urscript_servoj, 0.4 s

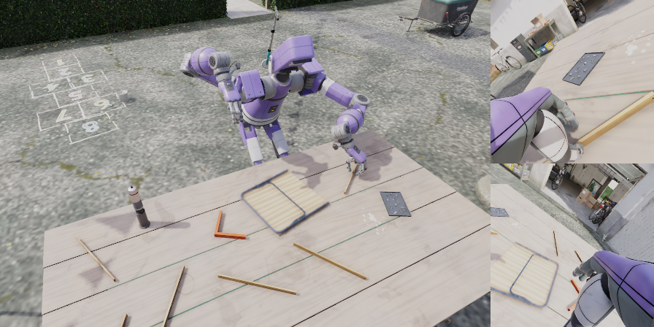R joints 72 125 -7 113 121 -73 16, 369 -383 381, 0 0 -100, 100 0 0, 96, tips 15 -12 123, 21 106 124, 4 106 125, -13 107 122. L joints 108 34 -81 97 39 -96 96, 606 151 38, 0 0 -100, -80 -59 0, 24, tips 16 -30 123, 24 -69 125, 6 -68 124, -10 -41 64. Torso joints 304. Base. Camera 1430 -815 1063, -70 31 -64, 42 91 -1
servoj([1.2600, 2.1827, -0.1150, 1.9717, 2.1193, -1.2678, 0.2746]) # right
rq_move(0) # right
set_thumb([0.015, -0.012, 0.123]) # right
set_index([0.021, 0.106, 0.124]) # right
set_middle([0.004, 0.106, 0.125]) # right
set_ring([-0.013, 0.107, 0.122]) # right
servoj([1.8789, 0.5871, -1.4155, 1.6889, 0.6874, -1.6770, 1.6760]) # left
rq_move(192) # left
set_thumb([0.016, -0.030, 0.123]) # left
set_index([0.024, -0.069, 0.125]) # left
set_middle([0.006, -0.068, 0.124]) # left
set_ring([-0.010, -0.041, 0.064]) # left
set_torso([0.304])
set_base([0.000, 0.000, 0.0000])

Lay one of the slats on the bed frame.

servoj([1.2614, 2.1791, -0.1239, 1.9798, 2.1126, -1.2618, 0.2783]) # right
servoj([1.8428, 0.5836, -1.4489, 1.6671, 0.6561, -1.6298, 1.7007]) # left
rq_move(244) # left
set_thumb([0.016, -0.042, 0.120]) # left
set_index([0.023, -0.061, 0.123]) # left
set_middle([0.006, -0.061, 0.123]) # left
set_ring([-0.010, -0.041, 0.060]) # left
set_torso([0.307])
